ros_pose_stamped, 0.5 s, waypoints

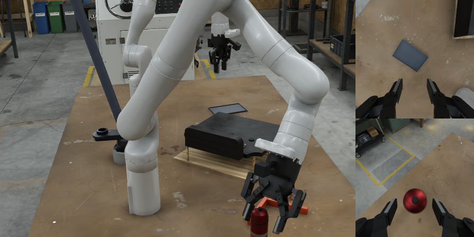R 324 -713 191, -42 -40 -82, -69 73 0, 70. L 401 400 202, 0 0 -100, -68 -74 0, 50. Camera 100 -1606 814, 5 92 -38, 100 -7 -4
right_pose: {position: {x: 0.3245, y: -0.7132, z: 0.1912}, orientation: {x: 0.351, y: -0.886, z: 0.111, w: 0.281}}
right_gripper: {position: 0.0703}
left_pose: {position: {x: 0.4012, y: 0.4002, z: 0.2017}, orientation: {x: 0.932, y: -0.363, z: -0.001, w: 0.002}}
left_gripper: {position: 0.0500}

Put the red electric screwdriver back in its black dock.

right_pose: {position: {x: 0.3454, y: -0.6925, z: 0.2331}, orientation: {x: 0.351, y: -0.886, z: 0.111, w: 0.282}}
left_pose: {position: {x: 0.4012, y: 0.4002, z: 0.2018}, orientation: {x: 0.932, y: -0.363, z: -0.001, w: 0.002}}
